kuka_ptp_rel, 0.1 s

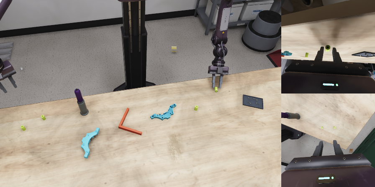R joints 86 77 -106 55 -73 10 40, 399 -652 312, 0 0 -100, 50 -87 0, 34. L joints 12 56 -93 58 34 9 79, 353 430 23, 68 -20 -71, 28 96 0, 29. Torso joints 945. Base. Camera 1162 -200 1108, -61 12 -79, 19 98 0

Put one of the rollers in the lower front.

L: PTP_REL {A1 -0.07, A2 -0.33, A3 0.08, A4 -0.50, A5 0.00, A6 0.16, A7 0.07}
L: GRIP(26.3)
